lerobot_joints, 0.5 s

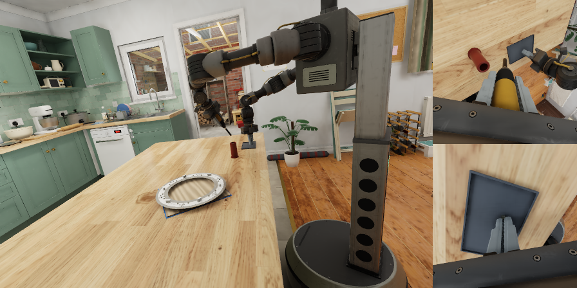R joints 66 8 -92 54 -72 -13 -15, 561 -120 15, -4 2 -100, -52 -86 0, 2. L joints 86 29 -97 76 -59 25 -38, 591 135 222, -9 -55 -83, 3 -84 55, 30. Torso joints 805. Base. Camera -186 1061 440, 65 -71 -28, -76 -63 -15
{"right_j1.pos": 66.4, "right_j2.pos": 8.0, "right_j3.pos": -92.1, "right_j4.pos": 53.6, "right_j5.pos": -72.3, "right_j6.pos": -12.8, "right_j7.pos": -15.5, "right_grip.pos": 2, "left_j1.pos": 86.3, "left_j2.pos": 29.3, "left_j3.pos": -96.9, "left_j4.pos": 76.5, "left_j5.pos": -58.8, "left_j6.pos": 25.2, "left_j7.pos": -37.9, "left_grip.pos": 27, "t1.pos": 805.5, "forward.pos": 0.0, "left.pos": 0.0, "turn_left.pos": 0.0}

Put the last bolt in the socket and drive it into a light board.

{"right_j1.pos": 66.3, "right_j2.pos": 7.9, "right_j3.pos": -92.2, "right_j4.pos": 53.2, "right_j5.pos": -72.2, "right_j6.pos": -12.6, "right_j7.pos": -15.7, "right_grip.pos": 0, "left_j1.pos": 84.3, "left_j2.pos": 28.9, "left_j3.pos": -97.2, "left_j4.pos": 74.5, "left_j5.pos": -57.0, "left_j6.pos": 25.5, "left_j7.pos": -39.7, "left_grip.pos": 1, "t1.pos": 805.5, "forward.pos": 0.0, "left.pos": 0.0, "turn_left.pos": 0.0}
